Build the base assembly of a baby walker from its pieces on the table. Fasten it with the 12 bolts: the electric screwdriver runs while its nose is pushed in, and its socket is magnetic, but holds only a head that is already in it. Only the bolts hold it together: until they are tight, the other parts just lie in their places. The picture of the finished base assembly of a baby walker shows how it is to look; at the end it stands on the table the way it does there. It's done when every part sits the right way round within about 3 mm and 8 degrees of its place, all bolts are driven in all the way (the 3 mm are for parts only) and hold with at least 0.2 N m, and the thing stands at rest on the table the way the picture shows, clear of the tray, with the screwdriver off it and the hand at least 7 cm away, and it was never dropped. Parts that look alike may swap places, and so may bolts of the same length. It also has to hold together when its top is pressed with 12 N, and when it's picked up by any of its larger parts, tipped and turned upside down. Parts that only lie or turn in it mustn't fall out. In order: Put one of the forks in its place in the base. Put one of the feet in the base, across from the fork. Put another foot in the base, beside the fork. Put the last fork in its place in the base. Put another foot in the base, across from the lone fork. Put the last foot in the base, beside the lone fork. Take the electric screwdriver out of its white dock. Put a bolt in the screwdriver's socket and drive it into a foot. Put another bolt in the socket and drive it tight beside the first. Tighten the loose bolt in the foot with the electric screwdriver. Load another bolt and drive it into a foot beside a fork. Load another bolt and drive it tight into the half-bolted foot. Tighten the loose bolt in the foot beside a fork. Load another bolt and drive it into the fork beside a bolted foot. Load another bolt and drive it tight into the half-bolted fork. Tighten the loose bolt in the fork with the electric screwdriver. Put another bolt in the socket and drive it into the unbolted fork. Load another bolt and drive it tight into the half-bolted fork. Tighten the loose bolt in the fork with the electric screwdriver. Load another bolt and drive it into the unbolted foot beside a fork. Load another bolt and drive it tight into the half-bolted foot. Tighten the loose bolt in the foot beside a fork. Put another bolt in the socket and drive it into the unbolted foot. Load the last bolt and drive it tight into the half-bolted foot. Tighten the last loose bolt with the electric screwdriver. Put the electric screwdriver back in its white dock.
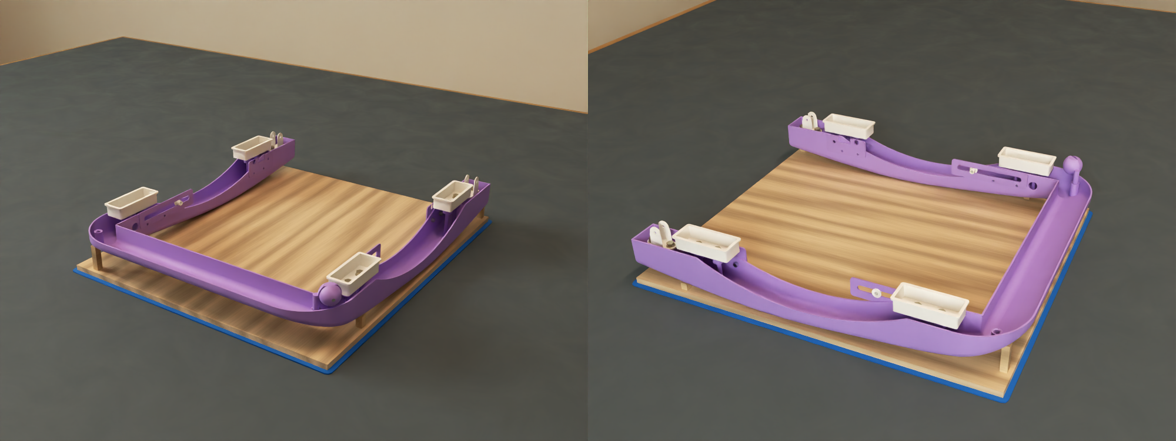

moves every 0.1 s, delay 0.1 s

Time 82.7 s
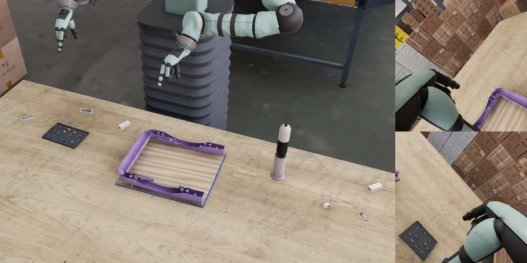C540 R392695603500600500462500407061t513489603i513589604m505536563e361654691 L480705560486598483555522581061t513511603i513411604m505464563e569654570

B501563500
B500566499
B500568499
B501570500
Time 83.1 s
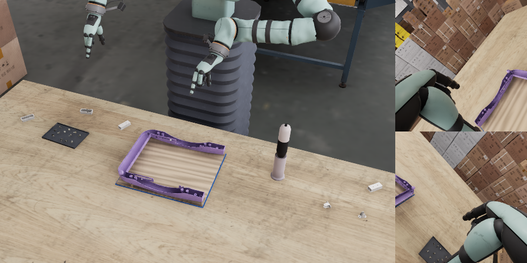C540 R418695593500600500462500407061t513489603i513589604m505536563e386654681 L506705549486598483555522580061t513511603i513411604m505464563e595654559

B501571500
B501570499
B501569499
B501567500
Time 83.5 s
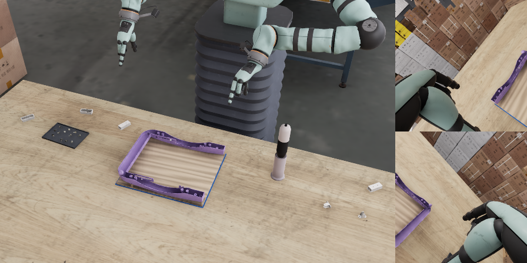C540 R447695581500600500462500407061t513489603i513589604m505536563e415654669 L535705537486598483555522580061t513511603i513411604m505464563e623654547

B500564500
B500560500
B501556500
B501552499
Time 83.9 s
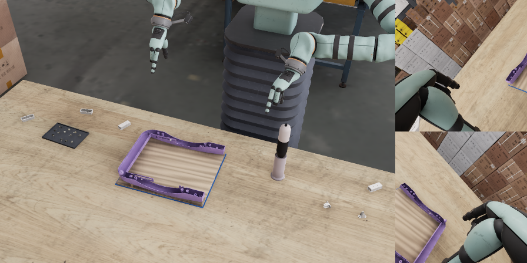C540 R473695570500600500462500407061t513489603i513589604m505536563e441654658 L561705527486598484555522580061t513511603i513411604m505464563e649654536

B500546499
B500540500
B500533500
B500526500
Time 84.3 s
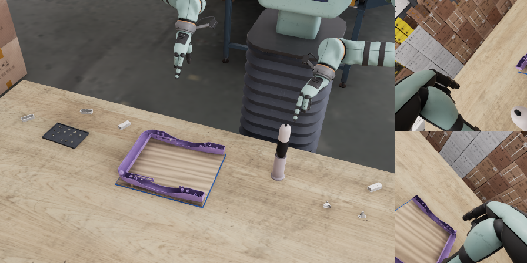C540 R491695562500600500462500408061t513489603i513589604m505536563e461654651 L579705519485598484556522580061t513511603i513411604m505464563e668654528

B500519500
B500511500
hold
hold
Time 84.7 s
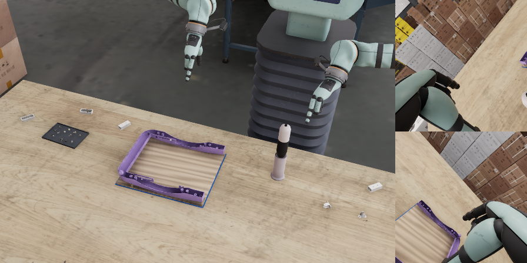C540 R498695560500600500462500408061t513489603i513589604m505536563e469654647 L586705516485598484556522580061t513511603i513411604m505464563e676655525

hold
hold
hold
hold
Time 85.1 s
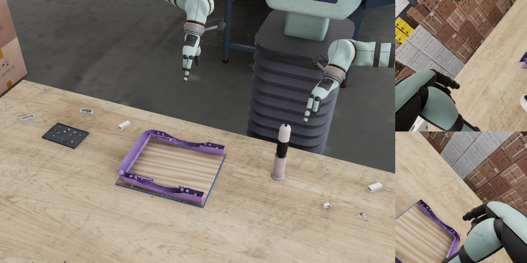C540 R496695560500600500462500408061t513489603i513589604m505536563e469654647 L584705517486598483556522580061t513511603i513411604m505464563e677654525

hold
hold
hold
hold
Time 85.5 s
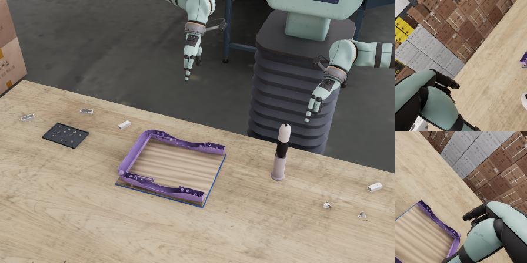C540 R497695560500600500462500408061t513489603i513589604m505536563e469654647 L585705517486598484556522580061t513511603i513411604m505464563e677654525

hold
hold
hold
hold
R501499501 L501499501
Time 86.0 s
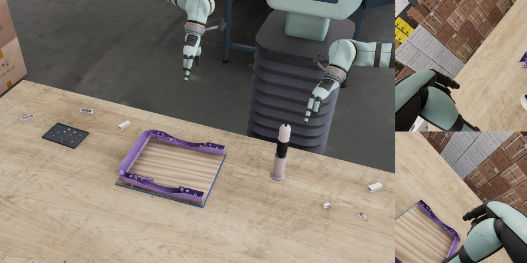C540 R497695560500600500462500408061t513489603i513589604m505536563e469654647 L585705517486598483556522580061t513511603i513411604m505464563e677654525

R501502501 L501502501e503513505
R501507501 L501508501e505526510
R501513501e498510499 L501513501e505534511
R501517501e497513498 L501517500e504538511
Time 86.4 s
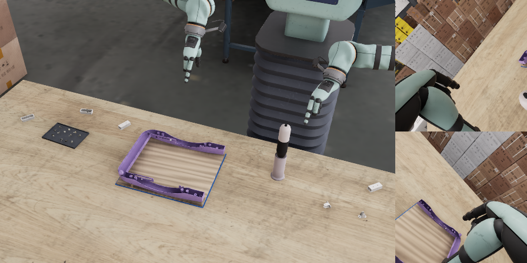C540 R497697560500600500462500408061t513489603i513589604m505536563e469656647 L585707517486598484556521580061t513511603i513411604m505464563e678660527

R500521500e497519498 L501522500e503543511
R500525500e497524498 L501525501e502546510
R501528501e497527498 L501528501e502549510
R501530501e496530498 L500531501e501553509
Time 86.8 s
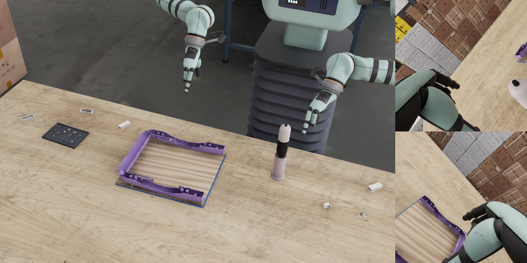C540 R497708560500600500462500408061t513489603i513589604m505536563e468664647 L585717517486598484556521580061t513511603i513411604m505464563e679678532

R501532501500500500500e494532497 L501533501e500557506
R501534501e492533495 L502534501500500500500e499561503
R500534501e490534495 L501534501e499565500
R500533501e487534494 L501533501e498568496
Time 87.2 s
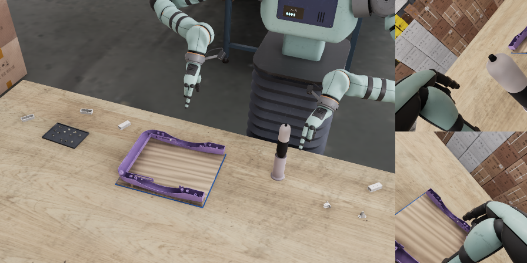C540 R497723560500600501462501408061t513489603i513589604m505536563e469677647 L585733517487598484556520581061t513511603i513411604m505464563e679699540

R501531502e485534493 L502532500e498570493
R501529502e483533492 L502529501e497573491
R501525501e482530492 L502526501e496574489
R500521501e481529492 L503522501e495573487
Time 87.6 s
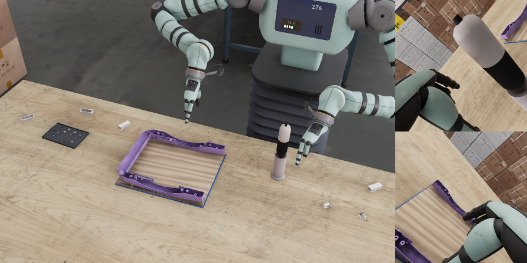C540 R497738560500600501462501408061t513489603i513589604m505536563e469688646 L585748517487598485556520581061t513511603i513411604m505464563e678717547

R501517501e485537494 L503517501e495570486
R501512501e501573501 L502512501e493566487
R500508502e505573503 L502507501e492559489
R499504504e495541498 Le493550491
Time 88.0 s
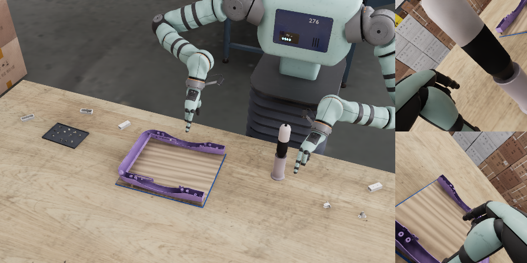C540 R497746560500600501462501408061t513489603i513589604m505536563e471705647 L585756517487598485556520581061t513511603i513411604m505464563e676733552

Re488518494 Le495536490
R500499501e489509495 Le497523489
L501499500499500501500
hold
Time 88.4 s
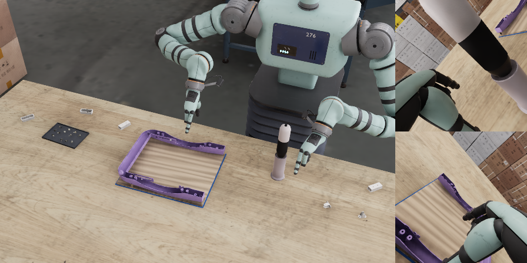C540 R497748560500600500462500408061t513489603i513589604m505536563e470715647 L585757517486598484556521580061t513511603i513411604m505464563e674744551

hold
hold
hold
hold
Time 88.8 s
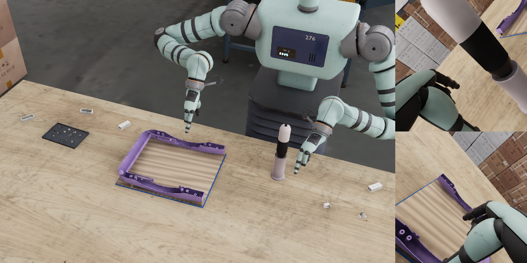C540 R497747561500600500462500408061t513489603i513589604m505536563e470715647 L585756517486598483556522580061t513511603i513411604m505464563e674745551

hold
hold
hold
hold
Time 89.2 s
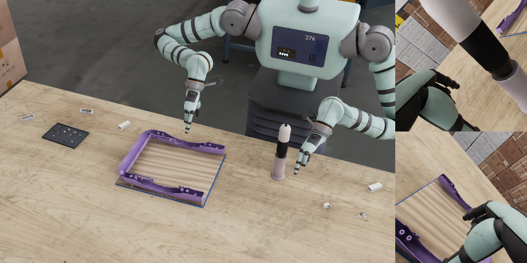C540 R497748560500600500462501408061t513489603i513589604m505536563e470715647 L585757517486598484556522580061t513511603i513411604m505464563e674745551

hold
hold
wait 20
R502498499t500505501i500496501 L502499500500501500500t500495501i499505501
R503497497500501499500t500510501i500490501 L504500497501502499500t500490501i499510501
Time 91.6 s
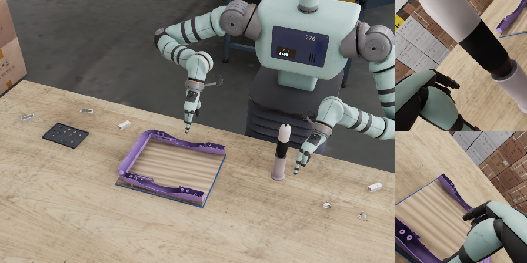C540 R497748560500600500462501408060t513490603i513589604m505536563e470715647 L585757517486598484556522580060t513510603i513411604m505464563e674745551

R505495493500502497500t500512501i500488501 L506502493503503497500t500488501i500511501
R509493487501503496500t500513500i500487500 L510505488504506495500t500487500i500512500
R512491482501505494500t500512500i500487500 L513507483505509494500t500488500i500512500
R515488478500506493500t500512500i500487500 L515508479507511493500t500488500i500512500
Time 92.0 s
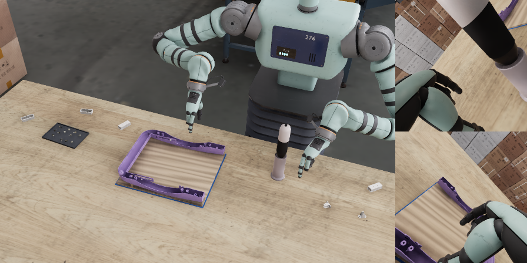C540 R500745555507600501457504410035t513506605i513571605m505536563e469717637 L589759512492599490564513575036t513494605i513428605m505464563e679739545

R518487476500506492500t500513500i500488500 L515507479507513493500t500487500i500512500
R518486476501506492500t500511500i500489500 L513504483505515495500t500489500i500511500
R518486476501506491500t500509500i500495500 L510502488503516497500t500492500i500505500
R518486476500507491500t500502500i500496500 L506501492502517498500t500498500i500504500
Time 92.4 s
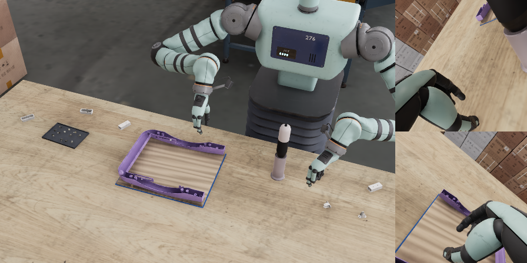C540 R507741545517598501451510414017t513518605i513559605m505536563e469718625 L594762505499600499578502562017t513482605i513440605m505464563e684731538

R517486476500507492500t500503500 L504500495501517499500i500501500
R516486475500507491500t500502499i500496499m500500499 L504500497500517500500t500497499i500506499m500500499
R516486475500507491500t500506499i500493499m500500497e508500467 L503500497500518501500t500494499i501507499m500500497
R516486475500506491500 L503500496500518500500
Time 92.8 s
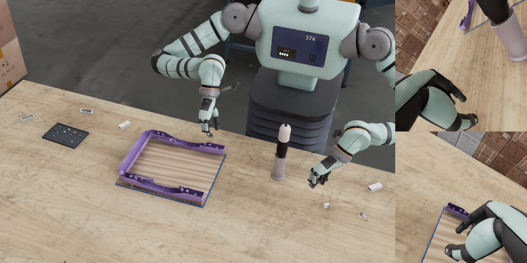C540 R515735533531595499443518420011t513522604i513555605m505536562e470716609 L596763502500600500592500540013t513479604i513444605m506464562e688723534

R516487474500506491500t500504499m500500497 L503500496500518500500t500500501i500497500m500500501
R516487475500507492500t500498501i500504501m500500502 L503500497500518500500t500502501i499495501
R516487476500507492500i499505501m500500502 L503500497500517500500
R516487476500507491500 L503500497500517500500t500501500
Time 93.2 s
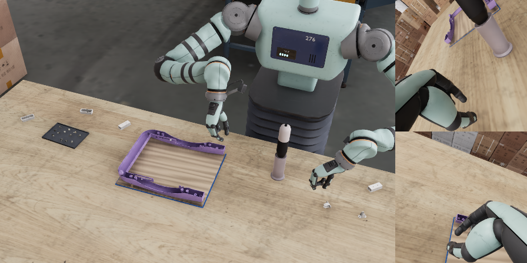C540 R522730521542591497438526426007t513525604i513553605m505536560e474715595 L597764501500600500599500513011t513478605i513444605m506464562e688719530

R516486475500507491500m500501501e515498475 L502500497500518500500
R516486475500507491500i500501500 L503501497500518500500
R516487476500506492500m500500501 L503500497500518501500
R516488478500506493500 L503500497500518500500
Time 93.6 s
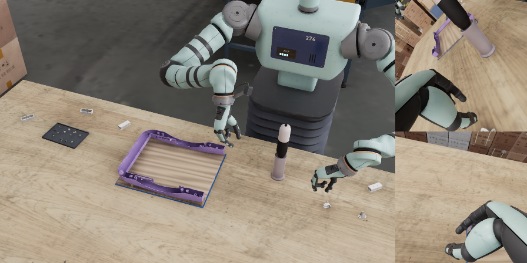C540 R531724508555583493435537434011t513522605i513556605m505537562e481711581 L599765499499600500598501482012t513478605i513443606m506464562e685717527

R513490482500505493500 L502500497500518500500
R509492487500504495500 L502500497500517500500
R506494493499503497500 L502500497500517500500
R503496498 L503500497500518499500
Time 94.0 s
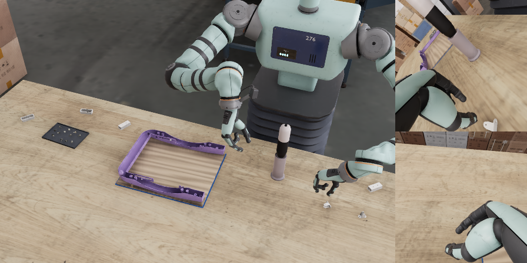C540 R535721501560579490434542438011t513522605i513556605m505536562e485710576 L600765497499600501591501460013t513478605i513443606m506464562e682717525

L503500497499518499500
L502499497499518500500
L502500498500518500500
L503501497500517499500
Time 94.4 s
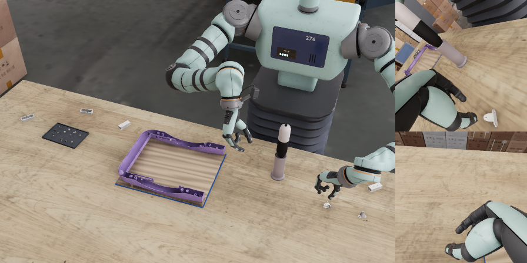C540 R536720501561579489434542438011t513522605i513556605m505536562e485710575 L601766495499600500577501436013t513478605i513443606m506464562e676716521

L503500497500517499500
L503499497500518500500
L503500497500517500500
L503501498500516500500
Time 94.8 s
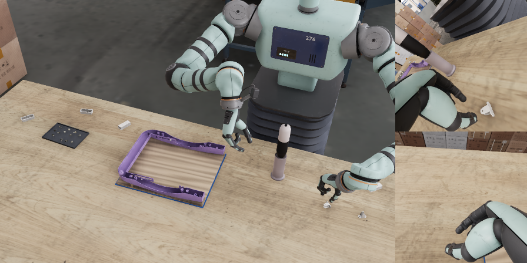C540 R536720501561579489434542438011t513522605i513556605m505536562e485710575 L603767493499600501554501416013t513478605i513443606m506464562e669715517

L503502499499515500500
R500498501 L502503500499512499500
L501503500500508499500
L501502500500504500500
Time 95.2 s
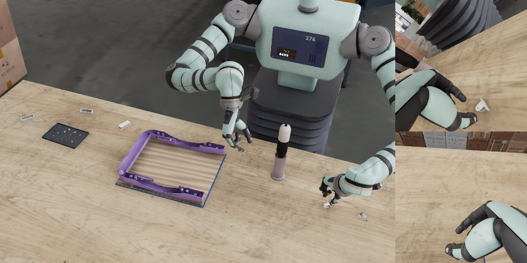C540 R536720501561579489434542438011t513522605i513556605m505536562e485710575 L604768493500600501539501408013t513478605i513443606m506464562e665714515

L500501501500502500500
hold
hold
hold
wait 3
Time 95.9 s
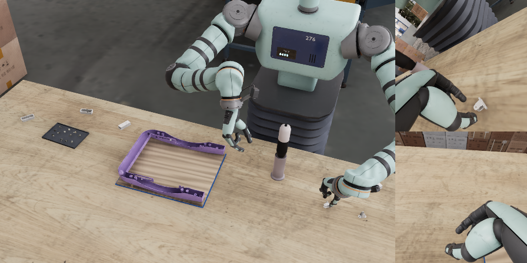C540 R536720501561579489434542438011t513522605i513556605m505536562e485710575 L604769492500600501536501407013t513478605i513443606m506464562e664715515

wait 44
L501499502
L501500504499501500500
L501502505
L502504505499501500500
L502507505499501500500
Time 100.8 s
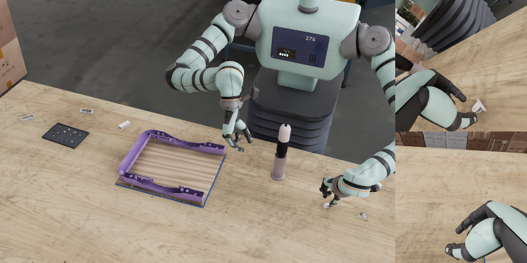C540 R536720501561579489434542438011t513522605i513556605m505536562e485710575 L605771494500600500535500406013t513478605i513443606m506464562e665716516

L501508505499501500500
L501509504
L501508502
L501506501
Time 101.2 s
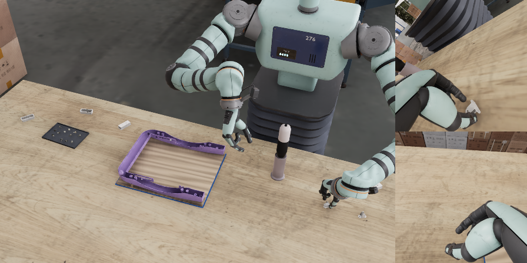C540 R536720501561579489434542438011t513522605i513556605m505536562e485710575 L605775495500600499534499406013t513478605i513443606m506464562e665717517

L500504501
L500503502
L500501502
hold
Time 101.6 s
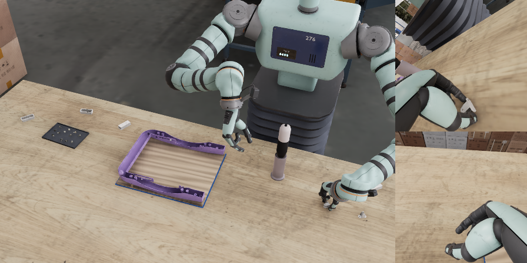C540 R536720501561579489434542438011t513522605i513556605m505536562e485710575 L605777495500600499534499406013t513478605i513443606m506464562e664719518

L500499501
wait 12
Li500500499
hold
hold
hold
Li500500501
Lt500499500i500498501
Lt500495500i500503501
Li500505500
Lt500495500
Lt500495500i501507500
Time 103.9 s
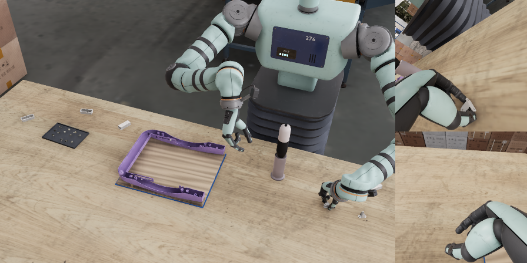C540 R536720501561579489434542438011t513522605i513556605m505536562e485710575 L605777495500600499534499406008t513475605i513444606m506464562e664719518

Lt500495500i501506500
Lt500498500
R500499500501500499500 Lt500495499i501506498m500500499
R501500500502500498500 Lt500493498i501508498m500500497
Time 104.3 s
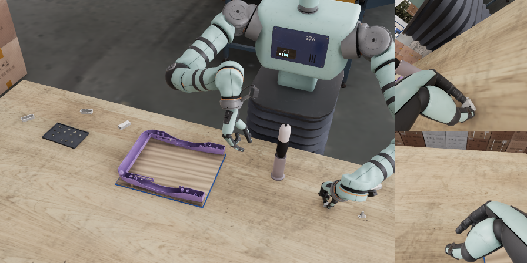C540 R536720501561579489434542438011t513522605i513556605m505536562e485710575 L605777495500600499534499406001t513470605i513450606m506464562e664719518

R501502500503500497500
R501505499504500495500 Lm500500497
R502507497506500493500e507507497 Lm500500497
R502508497507501492500 Li500504498
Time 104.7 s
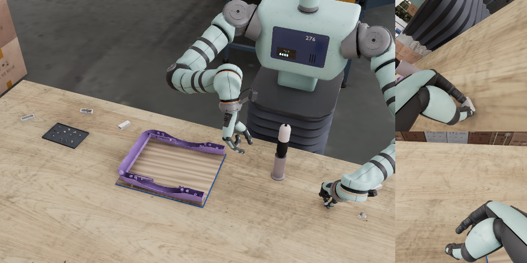C540 R536722500565576492436548440011t513522605i513556605m505536562e486710575 L605777495500600499534499406000t513468604i514453605m506464559e664719518

R502509497508501492500 Lt501496499i500503499m500500498
R502510496508500491500 Lt501497499i500502499
R502510496508500491500 Lt501495499i501504499
R501510496508500491500 L499498501t501495498
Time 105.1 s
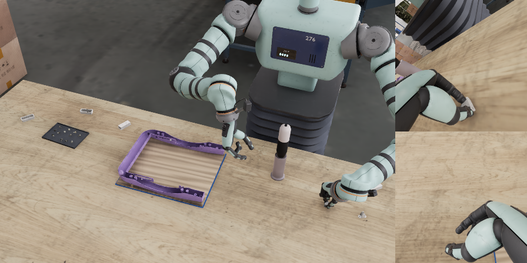C540 R537726499574567501443563447011t513522605i513556605m505536562e489712573 L605777495500600499534499406000t513468604i513453605m506463557e664719518

R501508497507500493500 L499496501t501494498m500499499
R502506498505500494500 L500492501t500495498
R502504499504500496500 L499488502i500505498
R501502500502501498500 L495484503499500501500t501496499
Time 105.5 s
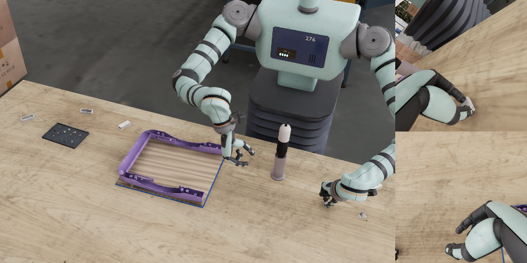C540 R538730497581557508452575455011t513522605i513556605m505536562e491713572 L605776495500600499534499406000t513467604i514453605m506463556e665718517

R500500501501500499500 L488480503497498504500t501495499m500500499
L481477504496495507500
L472476506494493510500
L464474506493493512500
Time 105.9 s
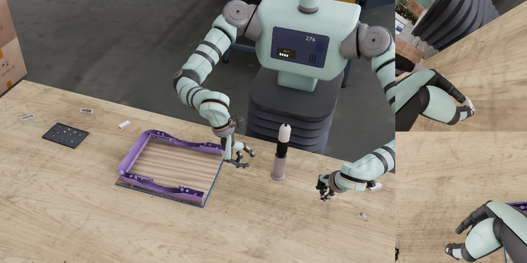C540 R539731496583555509453577457011t513522605i513556605m505536562e492713571 L600768496495600495538498407000t513468604i514453605m506462555e666716517

L460473506492492514500
L458473507492491514500
L458473508492491514500e488513504
L457473508491491515500
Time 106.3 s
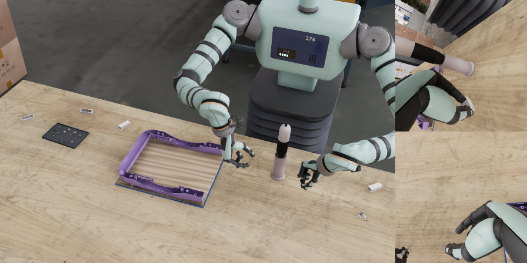C540 R539731496583555509453577457011t513522605i513556605m505536562e492713571 L582757498477596482549495413000t513468604i514453605m506462555e665719518

L457474508491491515500
L457474507491491514500
L462477506492492513500
L468480505493493511500
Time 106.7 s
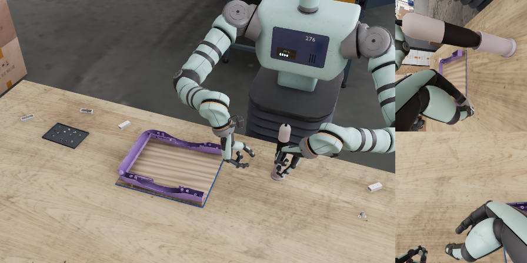C540 R539731497583555509453577457011t513522605i513556605m505536562e492713571 L563746500462586466562496421000t513468604i514453605m506462555e657724519

L476484504495495509500
L485489503497497506500
L493494502498499503500
hold
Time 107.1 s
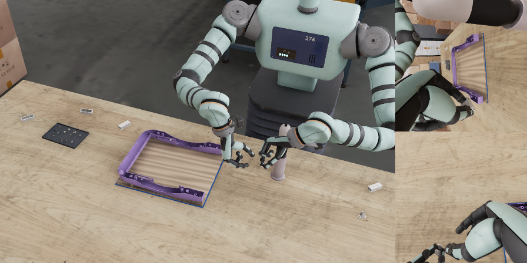C540 R539731497583555509453577457011t513522605i513556605m505536562e492713571 L551739501454578457568499427000t513468604i514453605m506462555e651727520

hold
hold
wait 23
Li501504499
hold
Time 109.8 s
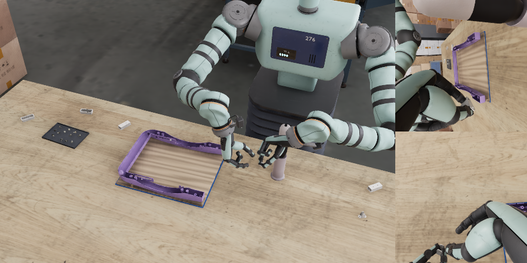C540 R539731497583555509453577457011t513522605i513556605m505536562e492713571 L551739501454577456568499427000t513468604i514453605m506462555e651727520

hold
hold
Li500504499
Li500503499
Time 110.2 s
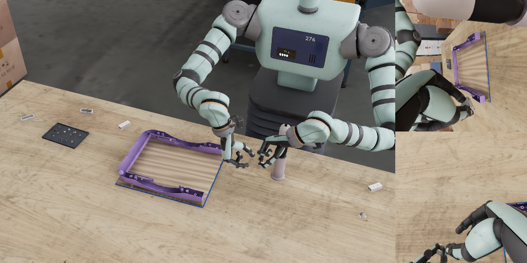C540 R539731497583555509453577457011t513522605i513556605m505536562e492713571 L551739501454577456568499427000t513467604i514453605m506462555e651727520

Lt500496499m500500501
Lt500497499i500502499
Lt500498499m500501502
hold
R502499502499501500500 Lt501496499i501504499
R504501503 Lt501495499i501505499m500500499
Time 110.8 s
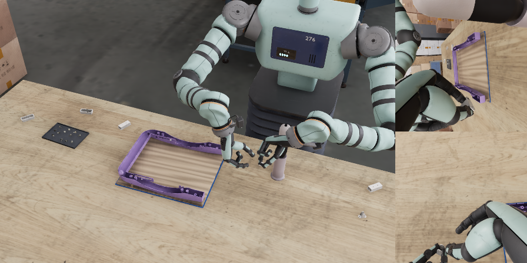C540 R539731497583555509453577457011t513522605i513556605m505536562e492713571 L551739501454577456568499427000t513468604i513452605m506463557e651727520

R508503505498500500500 Lt501495498
R512506506496500500500
R513507506496500500500 Li500504499
R513507505497500500500 Lt500496499i500503499
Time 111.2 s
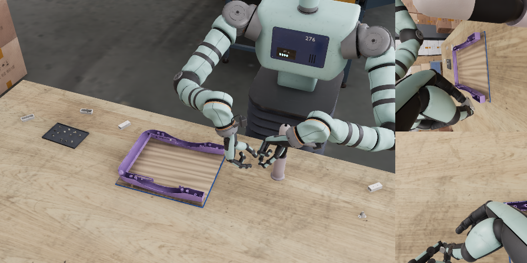C540 R543734498583556506453575454011t513522605i513556605m505536562e493717574 L551739501454577456568499427000t513467604i514453605m506463556e651727520

R511506504e508511502 Lt500495499i500504499
R509505502 Li501505498
R508503501
R506502501 Lt501496499i501503499
